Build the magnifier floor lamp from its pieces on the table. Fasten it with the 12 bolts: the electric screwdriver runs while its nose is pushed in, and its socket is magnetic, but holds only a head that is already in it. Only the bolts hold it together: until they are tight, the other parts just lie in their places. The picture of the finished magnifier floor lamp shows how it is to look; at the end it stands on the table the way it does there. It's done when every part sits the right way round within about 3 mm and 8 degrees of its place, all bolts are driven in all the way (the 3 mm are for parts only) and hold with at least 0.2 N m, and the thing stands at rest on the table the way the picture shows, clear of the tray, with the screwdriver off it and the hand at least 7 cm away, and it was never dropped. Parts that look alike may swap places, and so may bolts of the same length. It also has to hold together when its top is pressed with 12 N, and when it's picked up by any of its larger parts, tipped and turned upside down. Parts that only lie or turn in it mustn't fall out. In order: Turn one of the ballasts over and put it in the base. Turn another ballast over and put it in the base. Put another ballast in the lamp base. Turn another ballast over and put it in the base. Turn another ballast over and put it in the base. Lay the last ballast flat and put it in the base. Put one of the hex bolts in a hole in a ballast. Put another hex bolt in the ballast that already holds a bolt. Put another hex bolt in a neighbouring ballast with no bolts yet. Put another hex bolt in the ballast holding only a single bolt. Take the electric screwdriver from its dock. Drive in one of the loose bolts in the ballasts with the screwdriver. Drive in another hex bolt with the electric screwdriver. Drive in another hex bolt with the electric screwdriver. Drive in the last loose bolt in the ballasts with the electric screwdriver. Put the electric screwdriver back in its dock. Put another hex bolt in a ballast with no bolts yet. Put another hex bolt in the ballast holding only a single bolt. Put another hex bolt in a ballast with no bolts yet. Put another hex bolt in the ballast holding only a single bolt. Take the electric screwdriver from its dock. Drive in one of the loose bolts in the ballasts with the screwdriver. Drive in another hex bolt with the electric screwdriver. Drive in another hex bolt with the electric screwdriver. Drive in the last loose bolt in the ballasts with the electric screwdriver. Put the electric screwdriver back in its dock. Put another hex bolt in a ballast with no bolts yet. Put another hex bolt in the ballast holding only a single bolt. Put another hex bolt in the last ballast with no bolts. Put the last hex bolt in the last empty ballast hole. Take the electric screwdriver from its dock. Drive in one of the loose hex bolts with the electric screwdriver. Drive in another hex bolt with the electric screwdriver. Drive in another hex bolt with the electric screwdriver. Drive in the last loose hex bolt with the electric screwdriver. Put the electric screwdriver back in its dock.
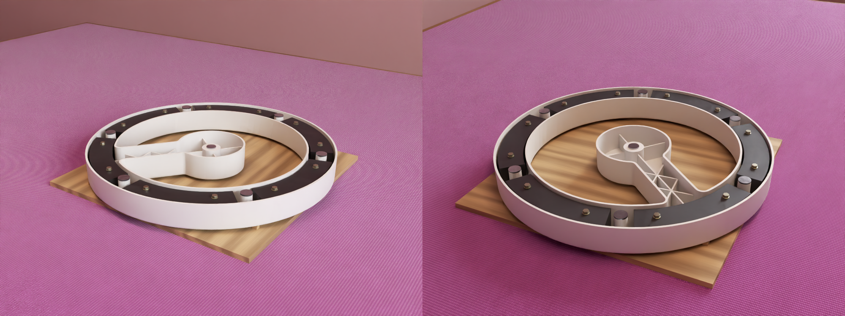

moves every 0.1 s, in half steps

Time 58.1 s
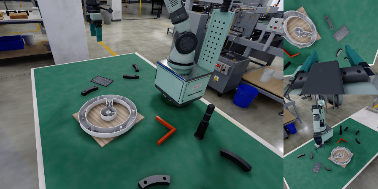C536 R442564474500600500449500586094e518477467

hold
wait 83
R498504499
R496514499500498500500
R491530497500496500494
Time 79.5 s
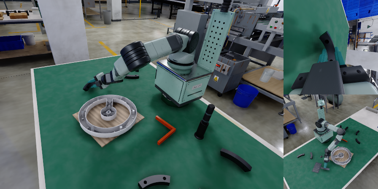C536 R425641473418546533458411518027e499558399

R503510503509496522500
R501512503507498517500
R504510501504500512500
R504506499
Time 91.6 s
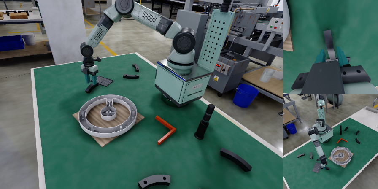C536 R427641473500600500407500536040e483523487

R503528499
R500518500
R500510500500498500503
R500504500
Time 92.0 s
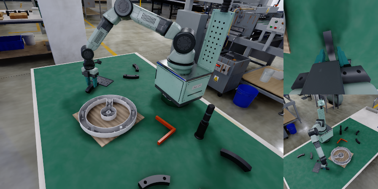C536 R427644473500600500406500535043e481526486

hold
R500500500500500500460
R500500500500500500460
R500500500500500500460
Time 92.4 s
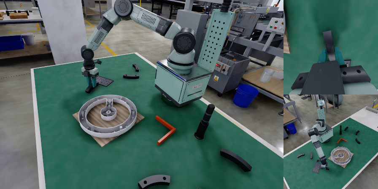C536 R427644473500600500406500535023e481527487

R500500500500500500472
hold
hold
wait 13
R501496498501502503500
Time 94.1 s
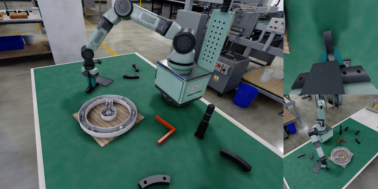C536 R427644473500600500406500535023e481526486

R503490499502502507500
R503484497505504515500
R503478499510508520500
R506480496512510526500
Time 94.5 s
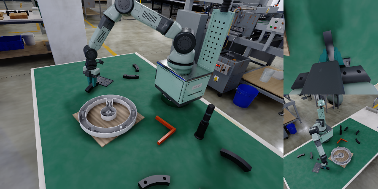C536 R427642472490599504408489538023e483520481

R508488496513514528500
R508494495513516528500
R508496495516518527500
R508496495516518527500
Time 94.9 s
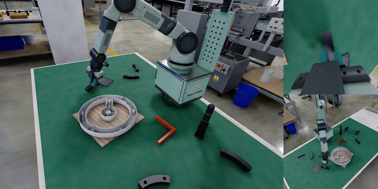C536 R429641471471594516417467546023e484514456

R506496494518518528500
R506496494520518528500
R505496493520516526500
R502500494518514526500
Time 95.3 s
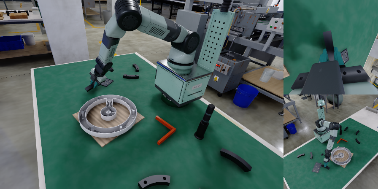C536 R431641470457584532432446550023e491525419

R502504494519514524500
R503508497517510519500
R505512498514506514500
R504512499509502510500
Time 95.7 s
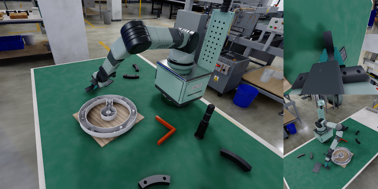C536 R431643469448573544444432547023e500542400

R503508499506500506500
R502504501
R499502502502500501525
hold
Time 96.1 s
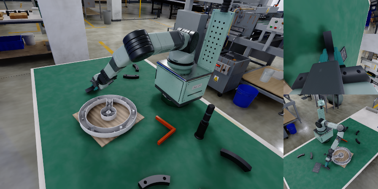C536 R431644468446571546446429546023e502547397

hold
hold
hold
hold
hold
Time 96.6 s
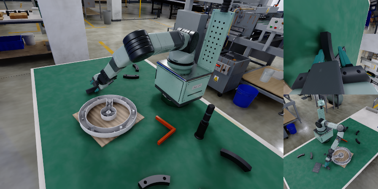C536 R431644469446571546446429545048e502547397

hold
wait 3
R500500500
hold
hold
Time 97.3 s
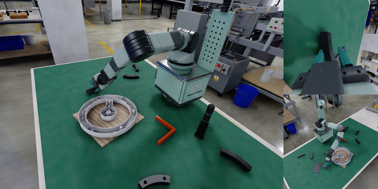C536 R431644468446571546446429545048e502547397

hold
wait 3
R506496496
R525488479
R539480467498500499500
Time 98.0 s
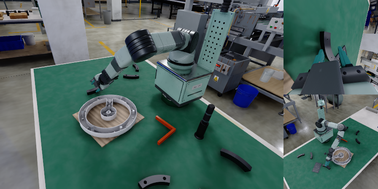C536 R435643466446571546446429545048e504546395

R534476470495500496500
R522476480491500490500
R509480493487502483500
R499486502482502479500
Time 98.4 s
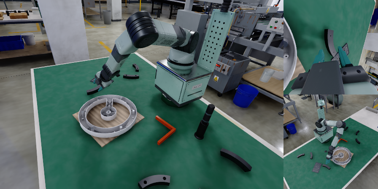C536 R439638462453578541440438551048e504532399

R494492506479500475500
R490496509478500473500
R489500507478500473500
R488500509477500475504
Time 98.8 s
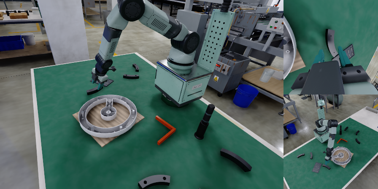C536 R437638464469591527431459559048e492514427

R488500509475500474500
R488500509476500472500
R491500507476500472500
R494502506477500475505
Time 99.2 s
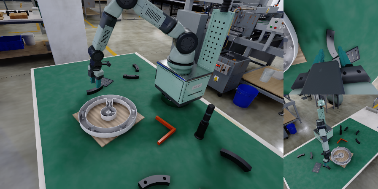C536 R435637466488599511425484564053e486510461

R494502506480500478505
R495504502483500483497
R495502502487500489500
R497502501492500493500
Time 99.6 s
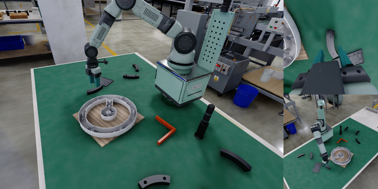C536 R433638467499600501424498565050e484515477

hold
hold
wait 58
R500500500500500500503
R500506500
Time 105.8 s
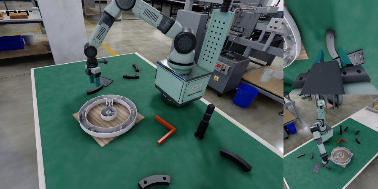C536 R433638467499600500424500565050e484516478

R500514500500500500496
R500524500
R498530499500500500492
R498530499
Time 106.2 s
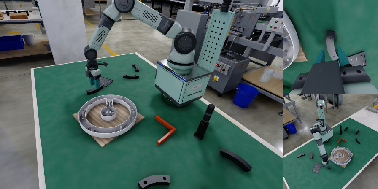C536 R433642467500600500424500565044e482519478

R499526497
R500518500
R500510500
hold
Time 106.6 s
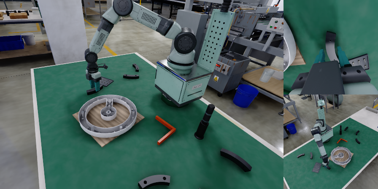C536 R433647467500600500424500565044e481522478

hold
R500500500500498500460
R500500500500498500460
R500500500500500500462
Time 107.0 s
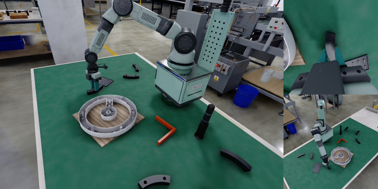C536 R433647467499600500424500564028e481523478

hold
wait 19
R501496498
R501490496
R505478487500504500500
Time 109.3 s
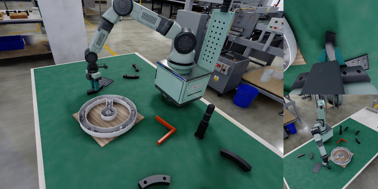C536 R434646466500600500424500565028e481522478

R510468474500508500500
R518460451502512501500
R524458432502516501500
R530464417500518500500
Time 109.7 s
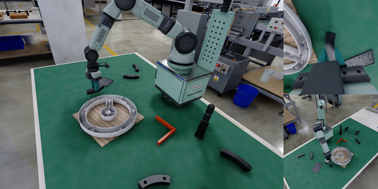C536 R438638454499600500431499572028e484515470

R535468409500520500500
R537472405500522500500
R534476406500522500500
R534478406500522500500
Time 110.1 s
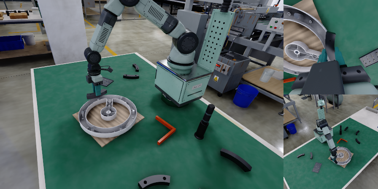C536 R445633434499600500443499582028e488508455

R536480407500522500500
R538482405498522499500
R538486405500522500500
R537490405500522500500
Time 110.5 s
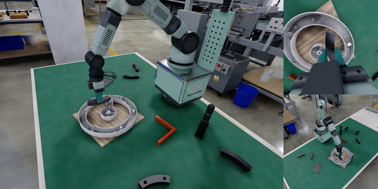C536 R453630414499600500458499591028e493505440

R539492399500522500500
R537496403500524500500
R539500399500524500500e526512435
R537506405500522500500
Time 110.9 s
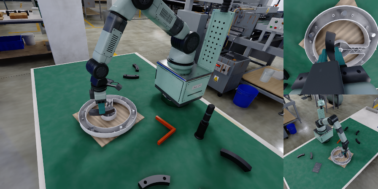C536 R461630393500600500475500597028e499506425

R536508400498522499500
R533510414500520500500
R528508429500516500500
R520506452500510500500
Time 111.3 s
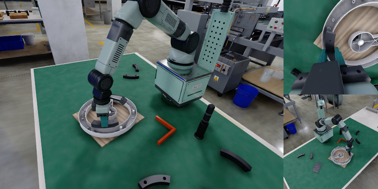C536 R468633376500600500488500599028e504510412

R511504470500508500500
R505500485
hold
hold
hold
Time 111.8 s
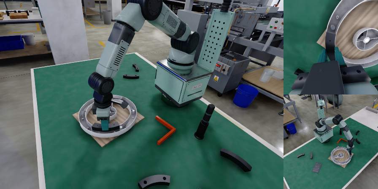C536 R469634373500600500490500600028e505512409

R500498500
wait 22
R500498500
R499500502
R501504503499500502500
R501506503
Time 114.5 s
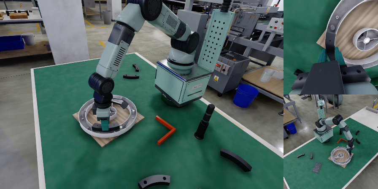C536 R469634373500600500490500600028e505512409

R502506501
R500506500500502500500
R500506500
R499506502
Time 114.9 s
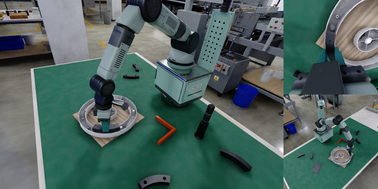C536 R469636373499600500491500600028e505513409

R499506502
R500508500
R500508500
R500506500
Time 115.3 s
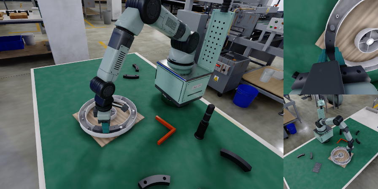C536 R469639373499600500491500600028e504515408

R500506500
R500506500
R500504500
R500502500
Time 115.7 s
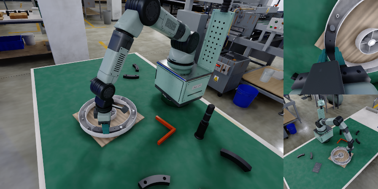C536 R469640373499600500491500600028e504516408

hold
hold
R500498500
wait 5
R500500500500500500514
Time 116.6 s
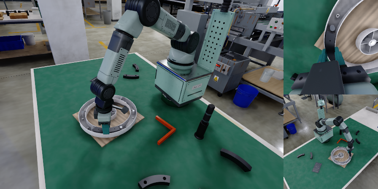C536 R469641373499600500491500600028e504517407

hold
hold
hold
hold
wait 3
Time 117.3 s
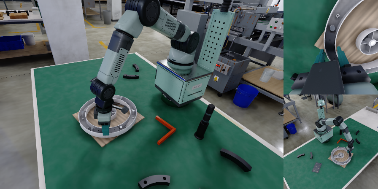C536 R469641373499600500491500600042e504517407

hold
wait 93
R500494500
R503488497
R510480489
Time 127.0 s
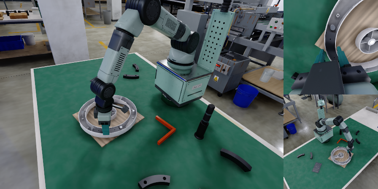C536 R470639373499600500491500600042e504516408

R521476478500498500504
R536470464
R549472452500498500500
R559474443500496500500
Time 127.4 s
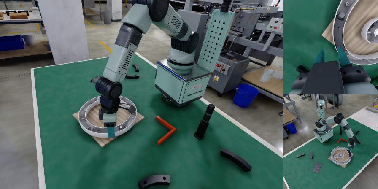C536 R478633364499600500490500599046e511512404

R565478438
R571482432500496500500
R570486430500496500500
R571494432501496498500
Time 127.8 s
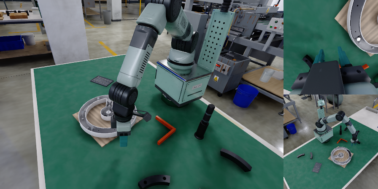C536 R493630350499600500487500599046e521510397

R572498430500496500505
R571502432500496500500
R574506431498496499503
R568512435
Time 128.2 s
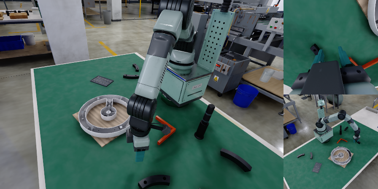C536 R508631335499600500484500599049e531514389

R568514435500496500500
R562516441
R549514452500498500500
R533510467
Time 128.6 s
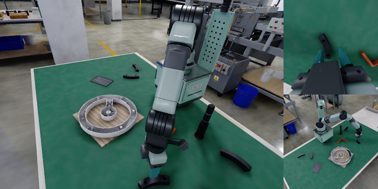C536 R520634324499600500482500598049e539521383

R523506478
R512504490
hold
hold
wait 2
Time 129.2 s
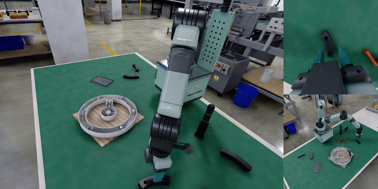C536 R522634322499600500482500598049e541523381

hold
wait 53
R500500500500498500503
R500506500
R501516498500498500493
